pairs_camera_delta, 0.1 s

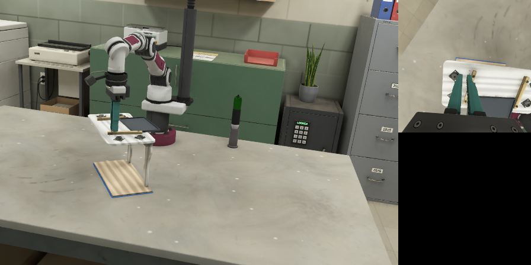R -267 -18 1372, -10 94 33, -45 -33 83, 10. Camera 669, 9 -94 -32

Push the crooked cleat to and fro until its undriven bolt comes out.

position x=+7 y=+2 z=-3 rotation rx=+0.1 ry=+0.2 rz=+0.0 grip=+40
